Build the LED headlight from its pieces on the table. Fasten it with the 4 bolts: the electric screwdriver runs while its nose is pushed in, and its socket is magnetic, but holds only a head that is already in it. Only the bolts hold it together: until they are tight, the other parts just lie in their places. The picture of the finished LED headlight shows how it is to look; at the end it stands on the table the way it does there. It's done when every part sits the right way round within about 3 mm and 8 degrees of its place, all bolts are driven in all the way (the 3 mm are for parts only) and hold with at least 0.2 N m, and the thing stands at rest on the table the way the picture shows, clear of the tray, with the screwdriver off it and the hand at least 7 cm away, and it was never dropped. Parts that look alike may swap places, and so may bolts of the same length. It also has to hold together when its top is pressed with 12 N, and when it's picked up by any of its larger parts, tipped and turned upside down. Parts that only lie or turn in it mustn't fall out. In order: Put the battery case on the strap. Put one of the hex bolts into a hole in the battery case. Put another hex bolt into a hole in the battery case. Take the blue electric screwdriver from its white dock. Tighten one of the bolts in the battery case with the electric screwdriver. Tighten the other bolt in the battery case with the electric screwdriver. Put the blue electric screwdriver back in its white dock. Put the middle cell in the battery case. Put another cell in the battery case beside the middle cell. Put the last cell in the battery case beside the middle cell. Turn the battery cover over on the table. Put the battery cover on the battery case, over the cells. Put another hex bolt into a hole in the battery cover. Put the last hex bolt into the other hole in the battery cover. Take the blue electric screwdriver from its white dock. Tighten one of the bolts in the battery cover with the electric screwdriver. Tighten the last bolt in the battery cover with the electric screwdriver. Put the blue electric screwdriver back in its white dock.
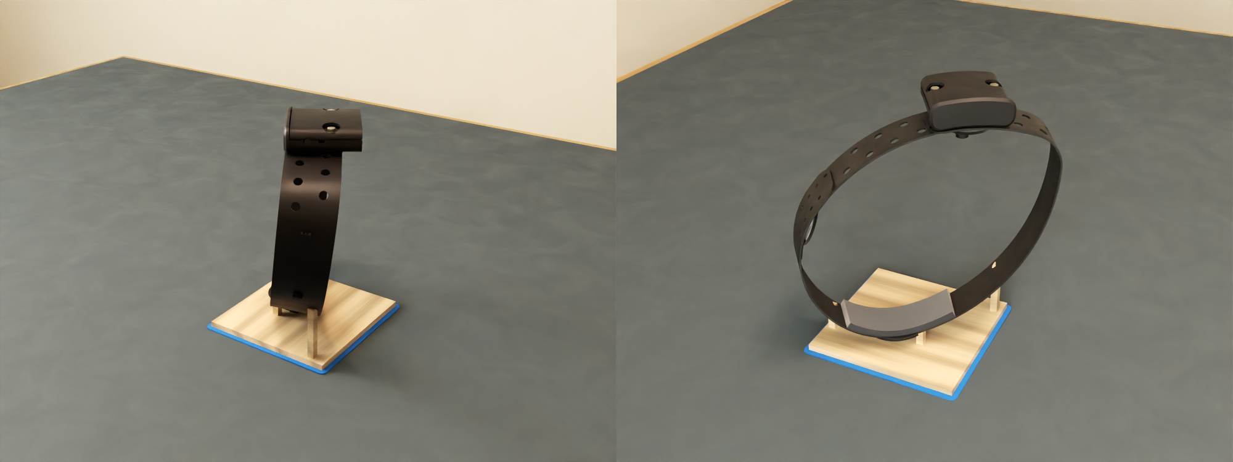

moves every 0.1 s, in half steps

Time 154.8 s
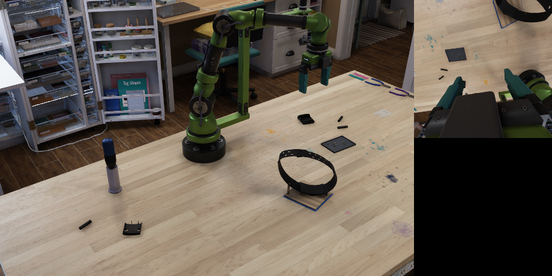C531 R586676623500600500417500444094e509619634

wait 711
R500500500500500500475
R504512509500502500500
R513526523500504500500
R518540538500506500500
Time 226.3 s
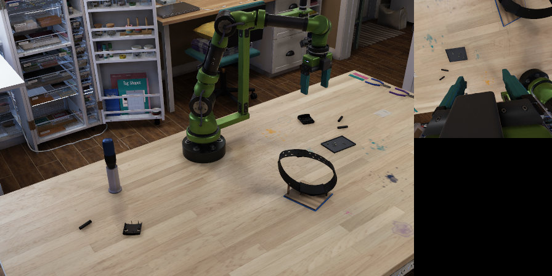C531 R588679626500600500416500445078e510619634

R523550547500508500500
R525560557500510500500
R529566564500510500500
R528570568499510498500
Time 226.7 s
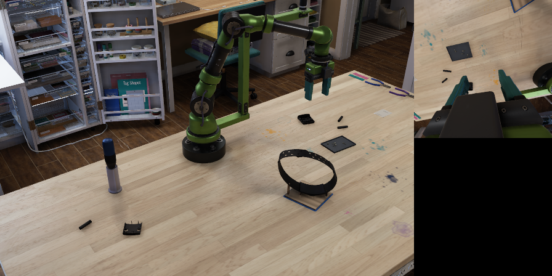C531 R594693639499600500412499452069e517621636

R523572571501512497500e537516507
R519570571502512499500
R516568570500510500500e539520503
R514570575499510498500e543524502
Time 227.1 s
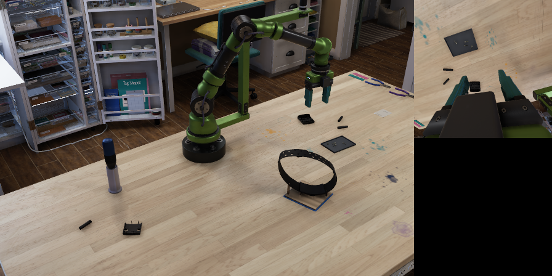C531 R598709655500600500409499459069e525625637

R514570575501510497500e546528504
R511570579502510499500e551532504
R508568581500512500500e553538508
R503566581500512500500e550540512
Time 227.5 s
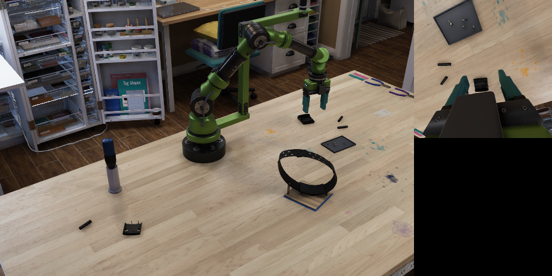C531 R600724672500600499406499467069e537633639

R501564580501510497500e550542512
R497560572501510497500e545544510
R494554565502508499500e540542510
R495542554502506499500e533538509
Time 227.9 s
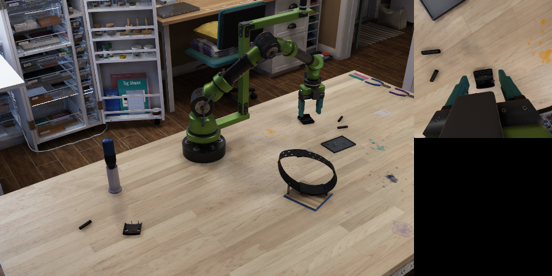C531 R599737687500600500404500473069e547642641

R495530540500506500500e524530508
R497518521
R499506507
hold
hold
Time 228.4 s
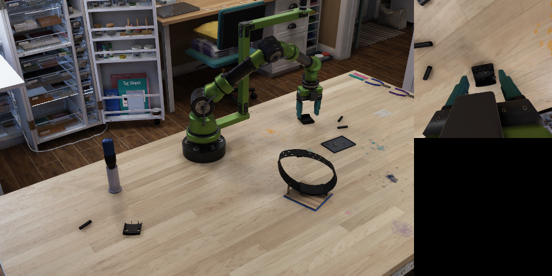C531 R599740691500600499403500475069e550646643

R500500500
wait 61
R500502500
R498512501502500499500e506508490
R498520501
R499522498503498501500e512516488
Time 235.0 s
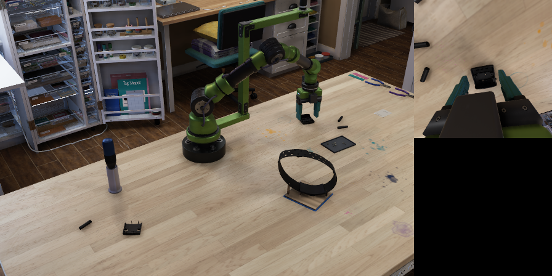C531 R599743692500600500403501475069e551648642

R498520501
R500518500
R499516498
R499512498
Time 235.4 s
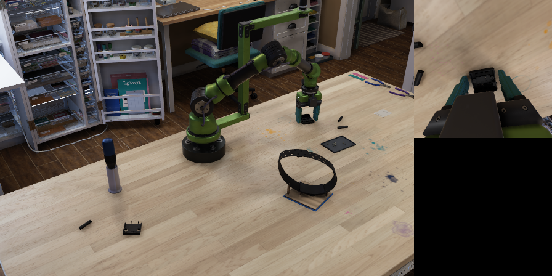C531 R598747691500600501403500475069e553650641

R500508500
R500504500
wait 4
R500500500500500500480
hold
hold
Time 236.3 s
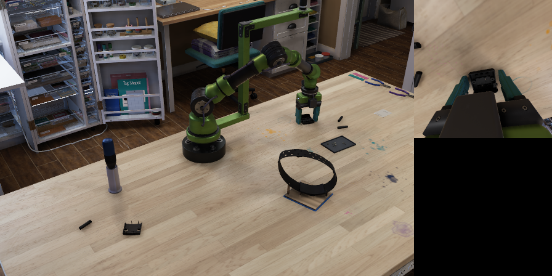C531 R598747691500600501403500475069e553651641

hold
hold
hold
hold
R500500500500500500494
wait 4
R500498500
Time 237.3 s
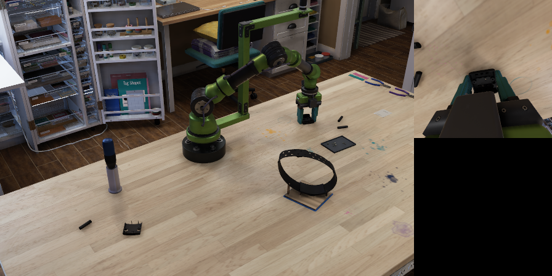C531 R598747691500600501403500475054e553651641

R500492500
R500482500e497494493
R502478499
R502478499
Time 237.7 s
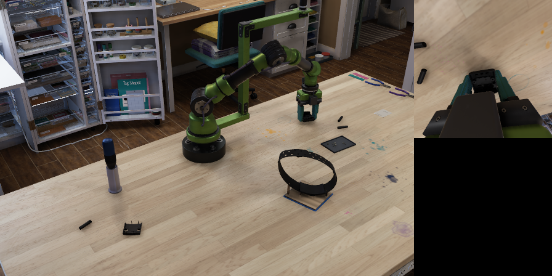C531 R599744691500600501403500475054e552650640

R500484500
hold
hold
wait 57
R500496491
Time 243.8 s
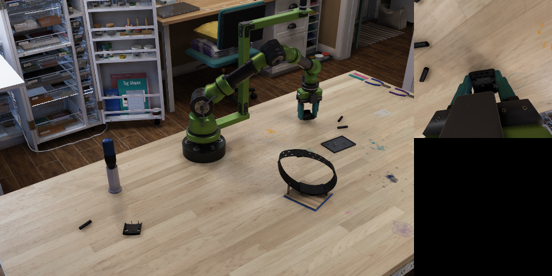C531 R599742691500600501403500475054e552649640

R499488476500502500500
R501480460
R501472446500504500500
R499466434500504500500
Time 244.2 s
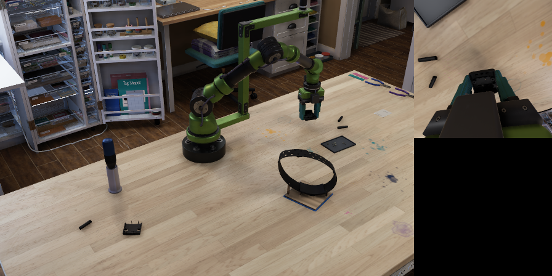C531 R599737681500600501403501477054e548644635

R496460422500504500500
R495458416500506500500
R494458414501506502500e461470450
R494458414501504502500
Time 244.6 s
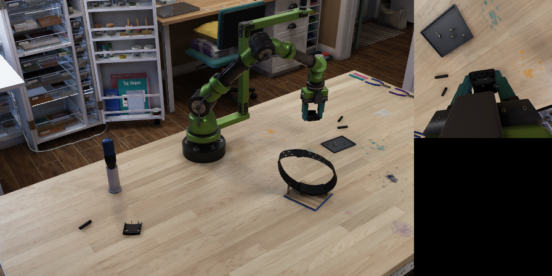C531 R597728663500600502402501480054e540637624

R493458412498506501500
R493458412498506501500
R491460411501506502500
R488462410500506500500
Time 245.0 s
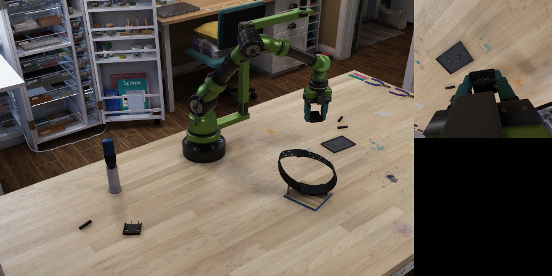C531 R596719643500600503401501485054e530631617

R485462409500506500500
R484462410500506500500e457484476
R486464411500506500500
R484466412500506500500
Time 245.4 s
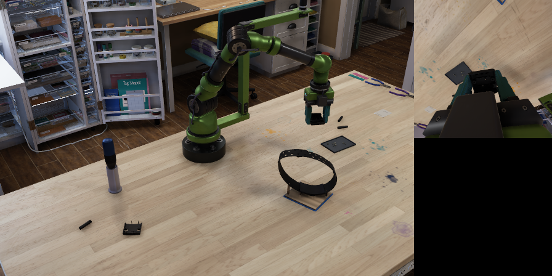C531 R592711624501600503401501489054e520627612

R480466412501506502500
R476466409500506500500
R473468411500506500500
R469470413500506500500
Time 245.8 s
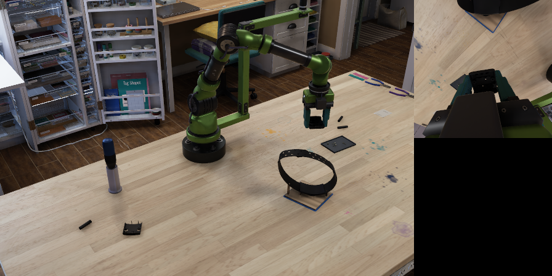C531 R587703604501600504400502494054e512625611

R466470414500508500500
R463472414500508500500
R461478414501508502500
R461480414501508502500
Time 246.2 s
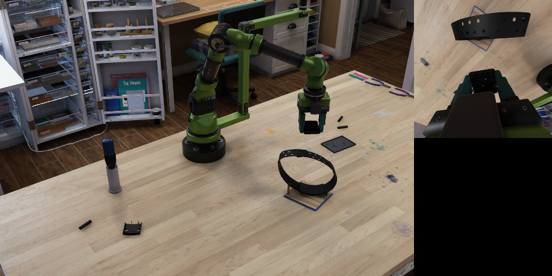C531 R578698586502600504400502500054e506624609

R458482413500508500500e479504479
R459486415500510500500
R460494422500512500500
R463504431500512500500
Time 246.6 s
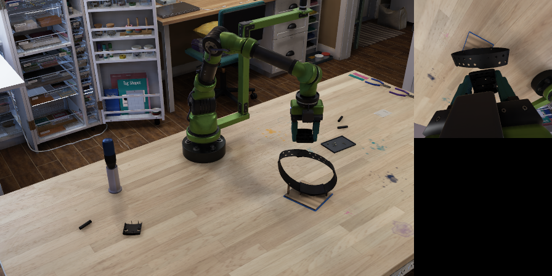C531 R570695568502600505400502508054e503625605

R469514444500512500500
R481522460500508500500
R491526478500506500500
R499522489
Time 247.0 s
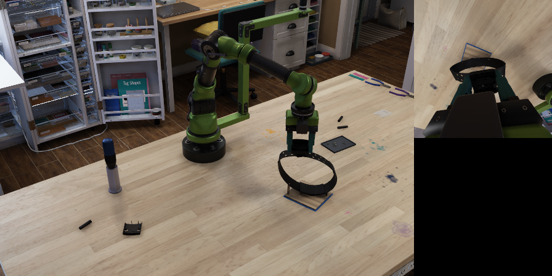C531 R566700560503600505401502513054e502626601

R501510497
R500502500
hold
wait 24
R501504502
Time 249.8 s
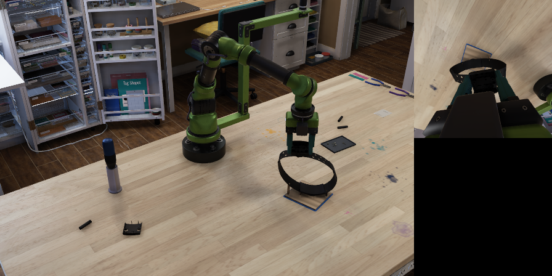C531 R566701560503600505401502514054e502627601

R502508504
R502510504
R502510504500498500500
R501508502
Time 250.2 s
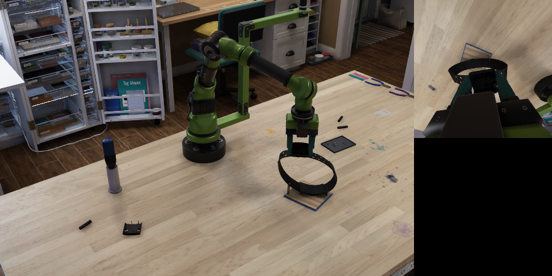C531 R566703561502600505401502513054e502627600

R501506502
R500504500
R500504500
hold
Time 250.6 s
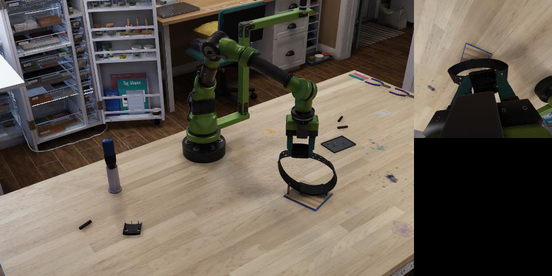C531 R566704561503600505401502513054e502627600

R500502500
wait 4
Re517492521
hold
hold
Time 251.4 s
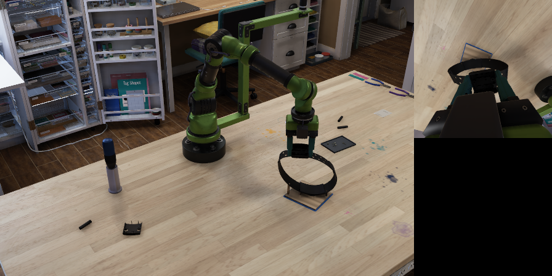C531 R566704561503600505401502513054e504626603

R499504498
hold
R498504496
R500504496
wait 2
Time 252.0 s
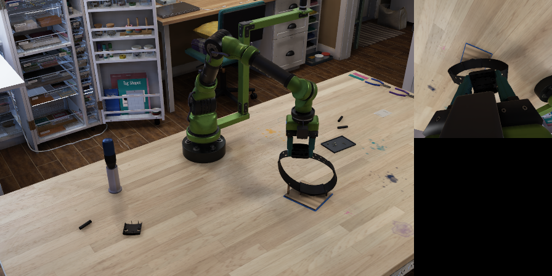C531 R566704561502600505401502513054e504626602

R501502497
hold
R503502496
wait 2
R501502497
R499502498497500499500
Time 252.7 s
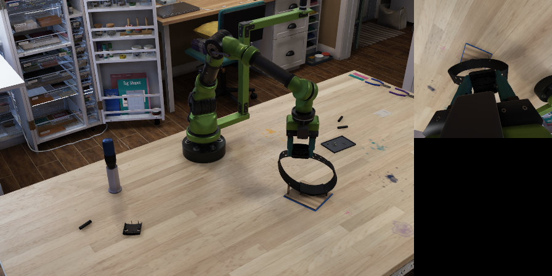C531 R567704561502600505401501513054e505626602

hold
hold
hold
hold
Re520494524
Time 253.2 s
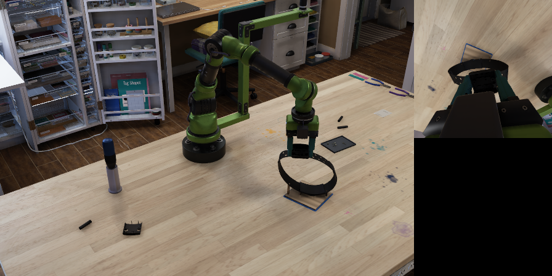C531 R566704561502600505401502513054e504626603

hold
R500502500497502499500
hold
R500504500498502501500
